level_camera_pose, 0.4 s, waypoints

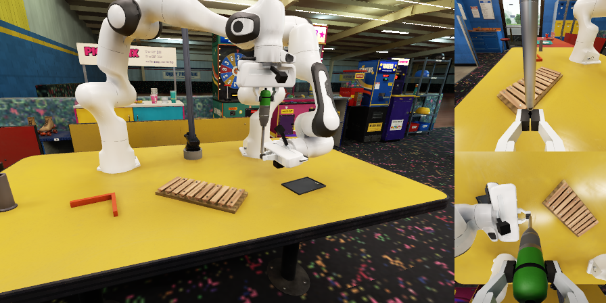R 129 55 777, -1 100 1, -95 0 -31, 36. L 138 267 780, -95 11 -30, -30 0 95, 2. Camera 401, 0 30 95, 100 -1 0
R532514444499600501405500469036 L535567445405511470470500595002

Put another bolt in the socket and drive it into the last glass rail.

R532515444500600501405500469000 L535567445405511470470500595003
